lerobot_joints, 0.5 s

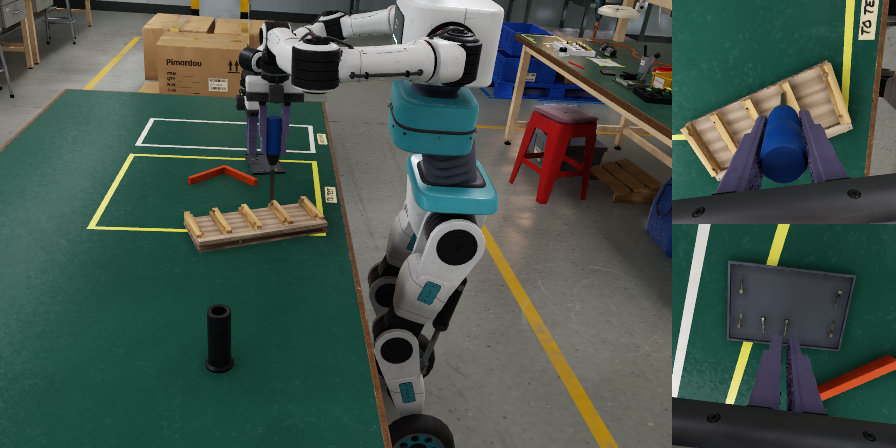R joints 71 40 -88 85 -104 79 -148, 503 -224 48, 0 0 -100, -25 97 0, 7. L joints 90 31 -92 107 -90 88 -4, 418 97 181, 0 0 -100, -99 -17 0, 35. Torso joints 386. Base. Camera 314 1519 724, -4 -89 -46, -100 0 7
{"right_j1.pos": 71.1, "right_j2.pos": 40.0, "right_j3.pos": -88.0, "right_j4.pos": 85.5, "right_j5.pos": -103.7, "right_j6.pos": 78.8, "right_j7.pos": -148.1, "right_grip.pos": 5, "left_j1.pos": 90.0, "left_j2.pos": 31.1, "left_j3.pos": -92.0, "left_j4.pos": 107.0, "left_j5.pos": -90.4, "left_j6.pos": 88.0, "left_j7.pos": -4.5, "left_grip.pos": 28, "t1.pos": 386.3, "forward.pos": 0.0, "left.pos": 0.0, "turn_left.pos": 0.0}

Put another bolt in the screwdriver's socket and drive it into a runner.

{"right_j1.pos": 71.1, "right_j2.pos": 39.9, "right_j3.pos": -88.0, "right_j4.pos": 85.4, "right_j5.pos": -103.6, "right_j6.pos": 78.8, "right_j7.pos": -148.1, "right_grip.pos": 6, "left_j1.pos": 89.3, "left_j2.pos": 30.9, "left_j3.pos": -92.5, "left_j4.pos": 106.8, "left_j5.pos": -91.3, "left_j6.pos": 87.4, "left_j7.pos": -4.5, "left_grip.pos": 0, "t1.pos": 386.2, "forward.pos": -0.1, "left.pos": 0.0, "turn_left.pos": 0.0}
